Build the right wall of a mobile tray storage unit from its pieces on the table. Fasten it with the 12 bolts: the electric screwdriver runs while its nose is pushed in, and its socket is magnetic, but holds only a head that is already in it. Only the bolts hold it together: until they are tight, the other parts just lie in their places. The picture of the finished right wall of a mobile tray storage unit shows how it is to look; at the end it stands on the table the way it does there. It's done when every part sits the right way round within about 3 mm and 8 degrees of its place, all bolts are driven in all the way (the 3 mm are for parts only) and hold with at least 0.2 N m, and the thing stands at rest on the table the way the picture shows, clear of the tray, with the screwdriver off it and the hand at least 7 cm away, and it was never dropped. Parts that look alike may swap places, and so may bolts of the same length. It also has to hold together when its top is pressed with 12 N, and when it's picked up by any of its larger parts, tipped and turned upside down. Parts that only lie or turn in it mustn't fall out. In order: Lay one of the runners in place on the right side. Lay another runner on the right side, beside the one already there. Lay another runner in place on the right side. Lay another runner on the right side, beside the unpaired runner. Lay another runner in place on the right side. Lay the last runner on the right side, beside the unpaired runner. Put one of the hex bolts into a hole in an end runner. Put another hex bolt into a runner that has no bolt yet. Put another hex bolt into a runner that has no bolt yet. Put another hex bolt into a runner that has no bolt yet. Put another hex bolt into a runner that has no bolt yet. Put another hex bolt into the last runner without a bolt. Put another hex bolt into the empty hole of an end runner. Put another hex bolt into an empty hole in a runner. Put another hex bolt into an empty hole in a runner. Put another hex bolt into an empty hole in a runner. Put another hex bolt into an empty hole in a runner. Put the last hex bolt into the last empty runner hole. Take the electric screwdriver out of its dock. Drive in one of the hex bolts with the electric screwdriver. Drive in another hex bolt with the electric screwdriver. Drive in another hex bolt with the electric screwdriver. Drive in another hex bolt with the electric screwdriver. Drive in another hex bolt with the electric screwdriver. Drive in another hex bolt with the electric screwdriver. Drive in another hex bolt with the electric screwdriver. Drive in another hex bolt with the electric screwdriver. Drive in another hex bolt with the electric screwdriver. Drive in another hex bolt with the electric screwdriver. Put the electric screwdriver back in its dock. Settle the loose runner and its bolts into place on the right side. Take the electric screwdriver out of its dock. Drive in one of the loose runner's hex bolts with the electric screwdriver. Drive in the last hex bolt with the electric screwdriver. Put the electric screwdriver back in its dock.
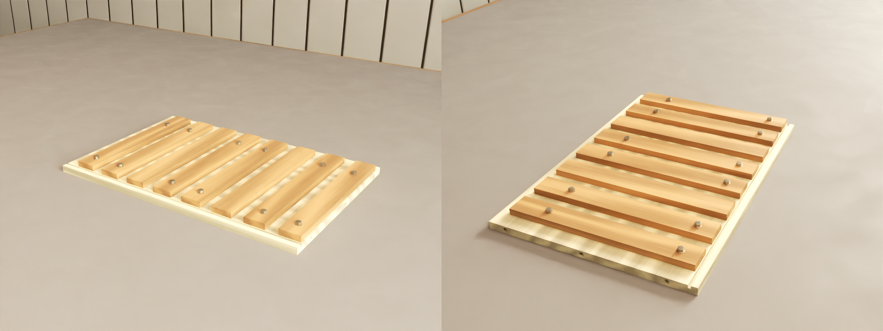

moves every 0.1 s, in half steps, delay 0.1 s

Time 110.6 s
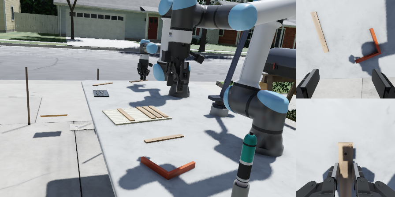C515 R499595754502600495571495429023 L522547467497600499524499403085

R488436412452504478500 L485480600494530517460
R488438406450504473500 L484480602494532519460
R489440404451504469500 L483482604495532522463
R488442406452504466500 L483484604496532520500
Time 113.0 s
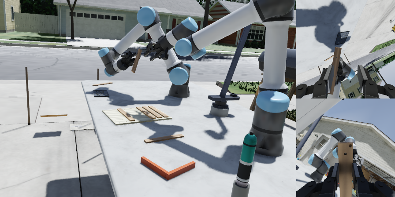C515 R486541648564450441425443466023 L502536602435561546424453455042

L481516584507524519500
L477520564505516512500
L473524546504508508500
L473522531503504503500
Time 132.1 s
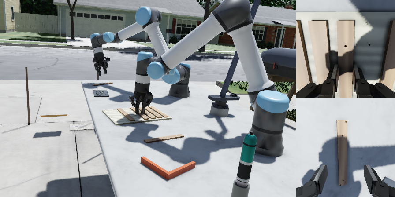C515 R420590739526594478570466438063 L495604563498600500410499456023

hold
hold
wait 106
R500500500500500500480
R495508490505500504500
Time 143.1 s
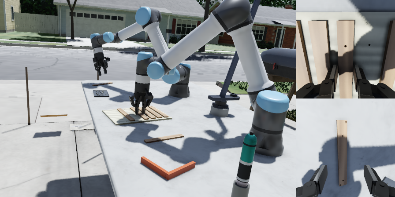C515 R420590739526594478570466438063 L495604563498600500410499456027

R488518477511502512500
R483528463517500520500
R479534453523500526500 L500500500
R481538450525500527500
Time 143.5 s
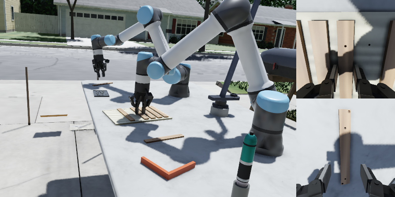C515 R417595733517598486573479435041 L495604563498600500410499456027

R484534459522500524500
R488530471513500517500
R493526483507500511500
R497522495
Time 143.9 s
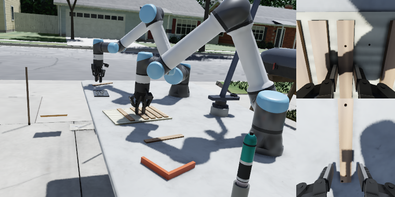C515 R414602725502600499575498433043 L495604563498600500410499456027

R501518498
R500512500502500501500
R500508500
R500506500
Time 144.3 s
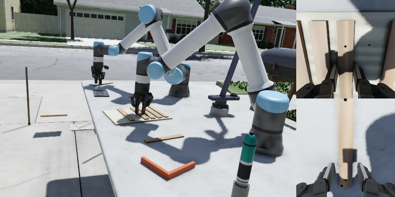C515 R414605724501600501575500433043 L495604563498600500410499456027

R500506500500500500460
R498502499500500500460
R498500499500500500460
R500500500499500502490
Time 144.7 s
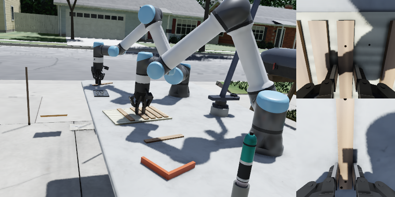C515 R414606724501600501575499433023 L495604563498600500410499456027

R502502501500500500490
R500500500500500500490
hold
hold
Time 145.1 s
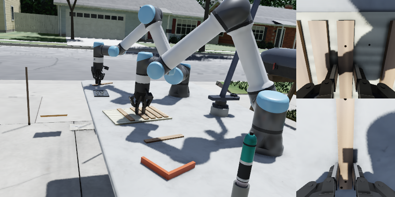C515 R414606724501600501575500433023 L495604563498600500410499456027

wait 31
R500486500 L500488500
R500466500 L500470500
R507442490494494494500 L497446510506496500500
R519428473482486484500 L495428523516488501515
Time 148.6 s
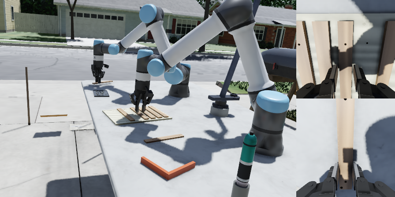C515 R414601724501600500575499434023 L495600564498600501410499456027

R531422455468478475500 L490414539525482500500
R545432439455472464500 L490414551532478498500
R553438427445470461500 L487416559537474497500
R554438423441472462500 L486418563539474498500
